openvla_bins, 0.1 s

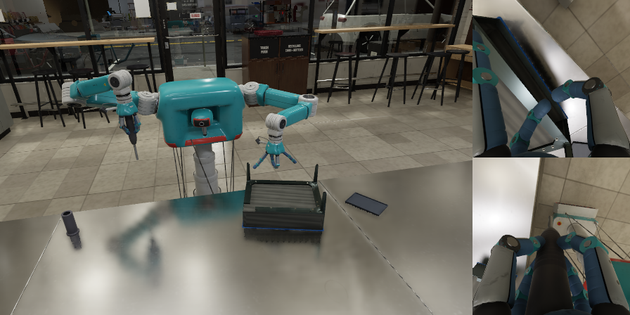R -443 -114 1295, 4 88 47, 37 -45 81, 24, tips 0 -19 122, 18 0 122, 0 19 122, -19 0 122. L 173 41 1392, 2 89 45, -18 -44 88, 7, tips 0 10 111, 92 0 112, 0 -10 111, -97 0 108. Base. Camera 793, -3 -89 -45

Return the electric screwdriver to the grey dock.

130 129 126 127 126 129 19 128 128 128 128 128 128 128 128 128 128 128 128 130 127 130 128 125 127 15 128 128 128 128 128 128 128 128 128 128 128 128 142 129 121
